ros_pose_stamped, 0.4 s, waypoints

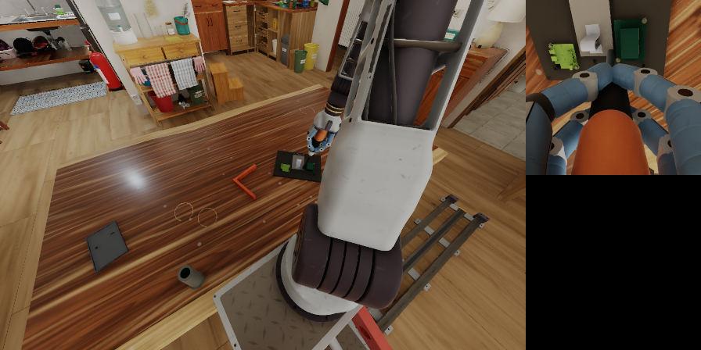R 611 -341 906, 5 18 -98, -73 -66 -16, 0, tips 20 -6 145, 18 5 146, -18 5 145, -18 -10 145. Base. Head -34 50. Camera 274 147 1380, 53 -36 -77, -56 -83 0
pose: {position: {x: 0.6110, y: -0.3406, z: 0.9061}, orientation: {x: -0.911, y: 0.402, z: 0.013, w: 0.094}}
gripper: {position: 0.0000}
thumb: {thumb_x: 0.0197, thumb_y: -0.0063, thumb_z: 0.1452}
index: {index_x: 0.0184, index_y: 0.0054, index_z: 0.1457}
middle: {middle_x: -0.0184, middle_y: 0.0049, middle_z: 0.1454}
ring: {ring_x: -0.0184, ring_y: -0.0096, ring_z: 0.1454}
base: {forward: 0.0000, left: 0.0000, turn_left: 0.000}
head: {pan: -0.595, tilt: 0.873}

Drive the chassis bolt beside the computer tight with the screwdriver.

pose: {position: {x: 0.6113, y: -0.3398, z: 0.9084}, orientation: {x: -0.911, y: 0.402, z: 0.015, w: 0.091}}
gripper: {position: 0.0003}
thumb: {thumb_x: 0.0184, thumb_y: 0.0033, thumb_z: 0.1411}
index: {index_x: 0.0184, index_y: -0.0111, index_z: 0.1372}
middle: {middle_x: -0.0184, middle_y: -0.0104, middle_z: 0.1377}
ring: {ring_x: -0.0184, ring_y: 0.0059, ring_z: 0.1383}
base: {forward: 0.0000, left: 0.0002, turn_left: 0.000}
